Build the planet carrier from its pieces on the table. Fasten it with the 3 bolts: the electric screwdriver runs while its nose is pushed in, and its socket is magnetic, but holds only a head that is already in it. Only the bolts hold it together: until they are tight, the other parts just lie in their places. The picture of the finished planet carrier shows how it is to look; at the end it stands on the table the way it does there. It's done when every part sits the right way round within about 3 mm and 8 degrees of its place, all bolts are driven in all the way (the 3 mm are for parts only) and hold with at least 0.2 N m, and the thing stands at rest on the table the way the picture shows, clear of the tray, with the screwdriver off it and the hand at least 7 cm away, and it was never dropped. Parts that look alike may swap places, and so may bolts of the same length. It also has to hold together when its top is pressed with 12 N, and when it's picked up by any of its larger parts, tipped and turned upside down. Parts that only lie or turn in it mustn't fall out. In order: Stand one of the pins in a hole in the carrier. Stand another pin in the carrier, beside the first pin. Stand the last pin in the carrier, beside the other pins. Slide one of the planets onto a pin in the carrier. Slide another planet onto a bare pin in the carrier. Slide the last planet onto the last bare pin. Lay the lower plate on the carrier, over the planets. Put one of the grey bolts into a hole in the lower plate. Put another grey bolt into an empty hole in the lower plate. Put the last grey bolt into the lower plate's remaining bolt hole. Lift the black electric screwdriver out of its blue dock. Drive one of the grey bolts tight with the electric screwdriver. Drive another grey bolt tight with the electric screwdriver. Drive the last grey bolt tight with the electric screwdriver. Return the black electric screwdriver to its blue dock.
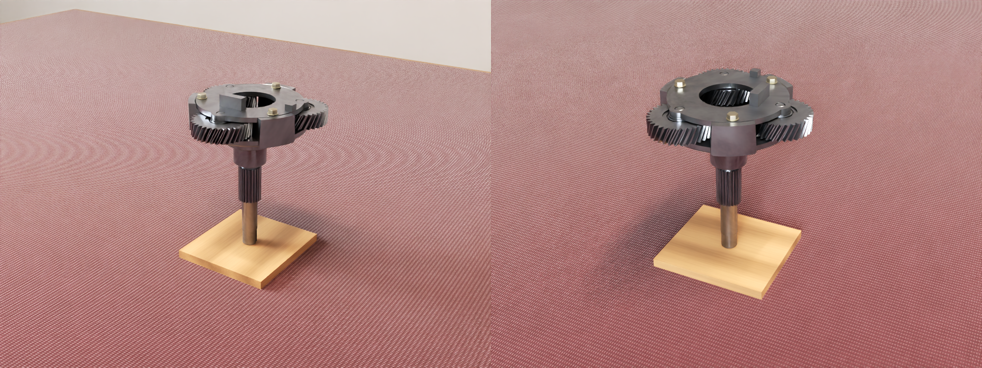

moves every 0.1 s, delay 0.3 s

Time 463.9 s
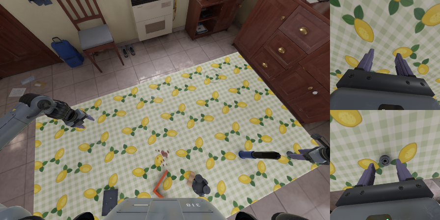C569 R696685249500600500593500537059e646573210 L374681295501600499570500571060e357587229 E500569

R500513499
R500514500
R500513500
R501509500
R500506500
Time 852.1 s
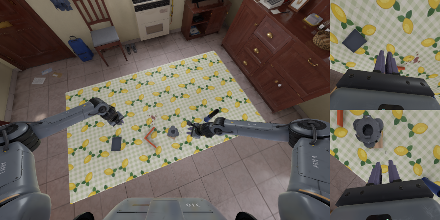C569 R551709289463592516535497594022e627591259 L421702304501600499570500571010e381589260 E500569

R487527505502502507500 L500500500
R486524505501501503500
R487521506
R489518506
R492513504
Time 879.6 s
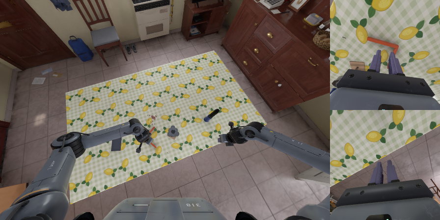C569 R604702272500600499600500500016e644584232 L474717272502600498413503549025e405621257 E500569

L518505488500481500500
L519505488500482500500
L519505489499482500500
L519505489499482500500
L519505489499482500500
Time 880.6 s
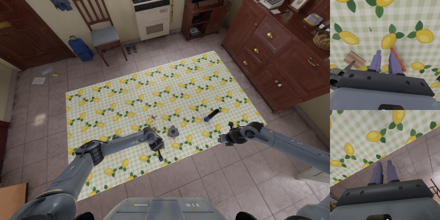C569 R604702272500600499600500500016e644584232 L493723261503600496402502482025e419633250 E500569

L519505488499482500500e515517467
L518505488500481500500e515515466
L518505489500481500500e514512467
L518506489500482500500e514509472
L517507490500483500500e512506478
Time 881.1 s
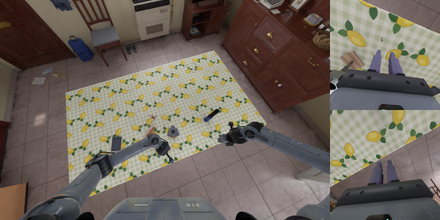C569 R604702272500600499600500500016e644584232 L505726254504600496416501446025e429643232 E500569

L514510492500486500500e510504485
L510514495500491500500e507503491
L505514497500495500500
L502511499e502500498
L501507501
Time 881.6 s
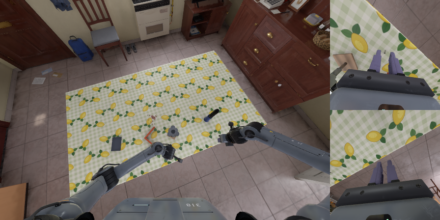C569 R604703272500600499600500500016e644584232 L513731249504600496433500425025e435646222 E500569

hold
L500500500
hold
hold
hold
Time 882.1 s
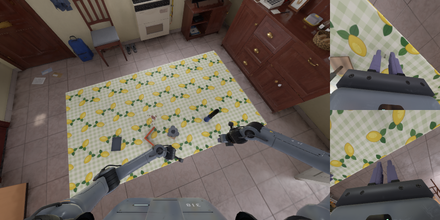C569 R604703272500600499600500500016e644584232 L514735249504600496436500424025e436647221 E500569

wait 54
L500500500500500500485
L500501500
L499504499500502500500
L499507499500504500500
L498510499500505500500
L499512499500504500500
L499512499
L500509500
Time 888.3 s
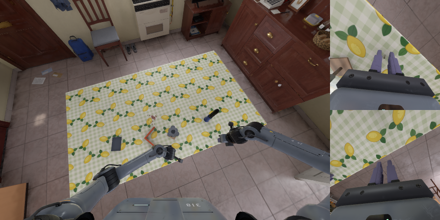C569 R604703272500600499600500500016e644584232 L513737249504600496433500426009e436646222 E500569

L500505500
L500503500
hold
hold
hold
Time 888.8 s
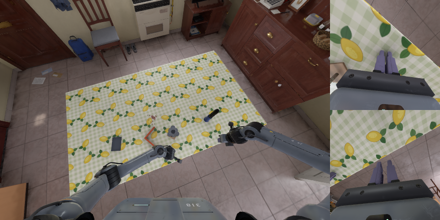C569 R604703272500600499600500500016e644584232 L513742248504600496431500428009e438646224 E500569

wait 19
L499501499
L499502499
hold
L500502499500501500491
hold
hold
hold
hold
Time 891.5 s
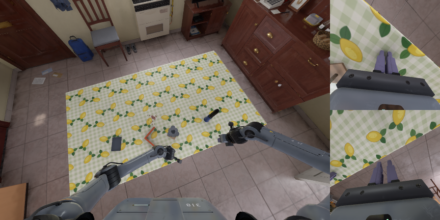C569 R604703272500600500600500500016e644584232 L513743248504600496430500428009e437646224 E500569

hold
hold
hold
hold
hold
hold
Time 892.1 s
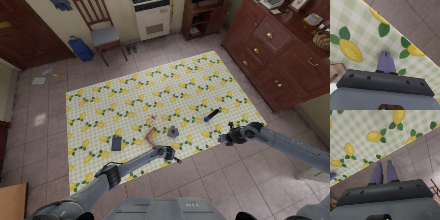C569 R604703272500600499600500500016e644584232 L513743248504600496430500428002e437646224 E500569

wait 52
R497499502500499500500 L500500500
R493498506500497501500 L500497500
R485496513499493502500e495501514 L500490501
R475494520499489503500 L500482501500501499500
R468492525499485505500 L499478504500504498500
R463492526498483506500 L498478505500508497500
R463491528498483505500 L498479507500511496500e491499502
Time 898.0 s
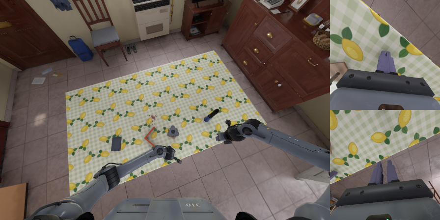C569 R599701276498600499600502508016e643585235 L513739248504600496430500429002e437646223 E500569

R462491527498483506500 L497480510501514495500
R462490525499482506500 L497482512501516493500
R463490522500482506500 L497484510501517493500
R463491519500483507500 L497484511501517493500
R463491516500483507500 L498484511502517493500
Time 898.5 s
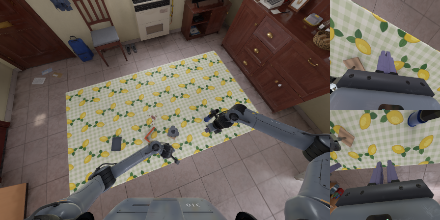C569 R577696292487599493589515542016e632589254 L511727252513599495416509447002e430646223 E500569

R463491513500483507500e480499522 L498485511502516493500
R463491510500483507500 L497486510503516493500
R464490508501483507500 L497487511503516493500
R464490504502483508500 L497487510503516493500
R465490501502483508500 L498486511504516492500
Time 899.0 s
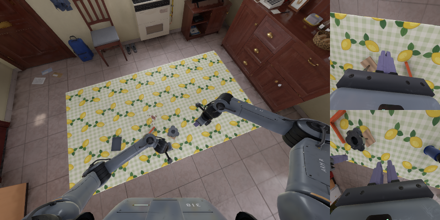C569 R558691300478597487570524567016e623590264 L510719258524597494406521473002e426644227 E500569

R465490499502483508500 L498487511505516492500e485492513
R464490497502484509500 L497488511505515493500
R465490495503484509500 L497488511505515493500
R466490491503484509500 L498488510505516492500
R466490489503484509500 L497488511506515492500
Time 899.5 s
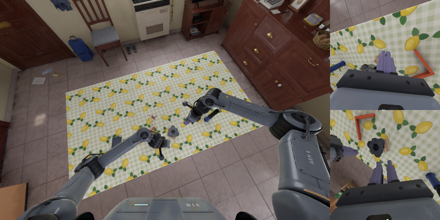C569 R536685301468593482538530588016e612591273 L508711264536593492407537508002e417639235 E500569

R466491488504484509500 L497489511507515492500
R466493487504485508500 L497490510507515492500
R471498488503488507500 L497490511507514492500
R476505490502492505500 L496490511507514492500
R484509492501495503500 L497490510508514492500
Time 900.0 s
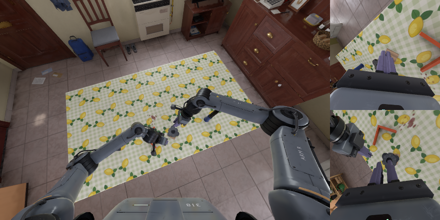C569 R519680296460589477507528596016e607591276 L507705269546588491419546537002e411636238 E500569

R491508495 L497491511508514492500
R496506498 L498492511508514492500
L497492511509513492500
L496492511510513492500
L496492511510513492500
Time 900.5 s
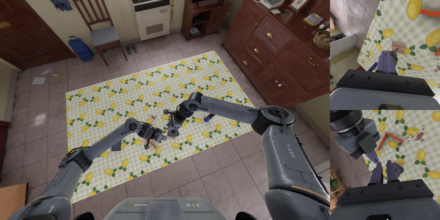C569 R509683291457587475494525597016e601595278 L505699275557581489441550563002e406632240 E500569

L497493511510512492500
L497494511510512492500
L497494510510512492500
L496495511511512492500
L497496510511511492500
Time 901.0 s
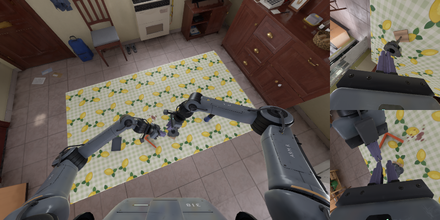C569 R509683291457587475494525597016e600595278 L503695281566574489466543584002e402629242 E500569

L497496509510510493500
L498497507508508494500
L499498505505505496500
L499500503502502498500
hold
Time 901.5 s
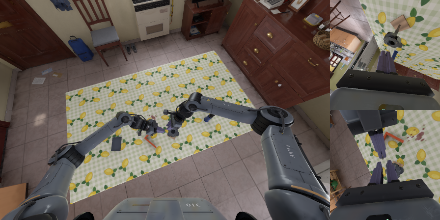C569 R509683291457587475495525597016e600595278 L502692287575565488492527596002e400626245 E500569

hold
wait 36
R499501499
R497503499
R495506498500500499500
R493508497501500498500
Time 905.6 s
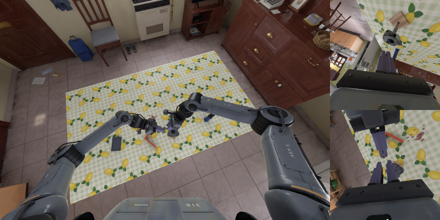C569 R509683291457587475494525597016e600595278 L501692288576564488494525597002e400626245 E500569

R493510496
R495510497
R497507498
R498504498
R499502499
